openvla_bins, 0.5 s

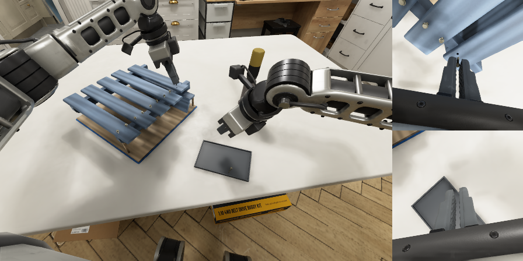R 75 -6 451, -34 32 89, 72 -51 46, 8. L -67 -165 530, 28 62 73, -7 -75 66, 6. Base. Head 11 49. Camera 414, 0 -66 -75

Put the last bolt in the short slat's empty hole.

133 145 121 89 185 153 20 128 128 128 128 128 128 0 128 128 128 128 128
